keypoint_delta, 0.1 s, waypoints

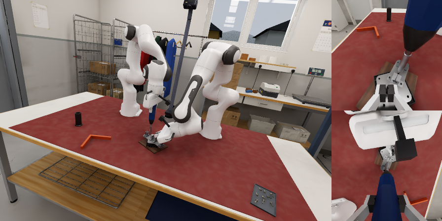R -33 346 923, 0 100 0, -38 0 -92, 34. L 11 488 875, -86 47 22, 24 -1 97, 3. Camera 576, 5 35 94, 99 -13 0

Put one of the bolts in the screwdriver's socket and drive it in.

R499506498497500491504500509 L501506499502498506499498497
